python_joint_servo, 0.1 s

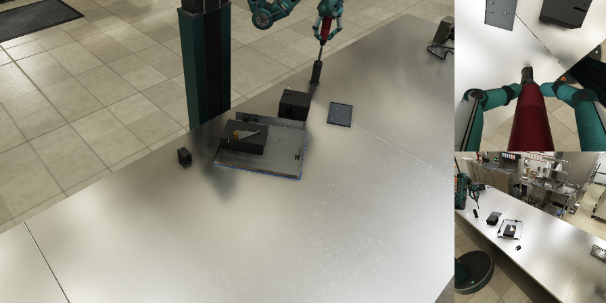R joints -37 15 126 -15 -103 -166, 397 207 266, -1 -1 -100, -97 -26 1, 28, tips 0 -22 152, 21 12 151, -19 11 152. Torso joints 762. Base. Camera 1154 -1002 932, -54 48 -69, 67 74 0
arm.servo_j([-0.651, 0.263, 2.199, -0.258, -1.805, -2.898])
arm.gripper.move(0.028)
arm.move_thumb(0.000, -0.022, 0.152)
arm.move_index(0.021, 0.012, 0.151)
arm.move_middle(-0.019, 0.011, 0.152)
torso.move(0.762)
base.move(0.000, 0.000, 0.000)

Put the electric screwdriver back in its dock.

arm.servo_j([-0.759, 0.276, 2.203, -0.255, -1.816, -2.887])
arm.gripper.move(0.013)
arm.move_thumb(0.001, 0.004, 0.138)
arm.move_index(-0.005, -0.015, 0.129)
arm.move_middle(0.003, -0.011, 0.135)
